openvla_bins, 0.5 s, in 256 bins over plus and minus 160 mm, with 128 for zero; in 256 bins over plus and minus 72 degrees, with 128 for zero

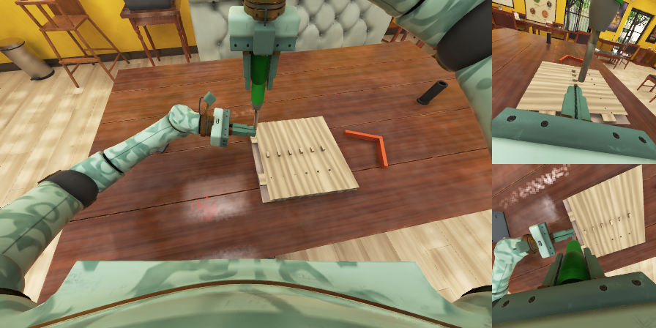R 28 -179 361, 0 51 86, 100 0 0, 37. L 18 -100 508, 98 10 18, 0 87 -50, 2. Base. Head 0 60. Camera 499, 0 -50 -87

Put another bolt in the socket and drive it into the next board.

129 129 137 128 128 128 47 128 128 128 128 128 128 1 128 128 128 128 128
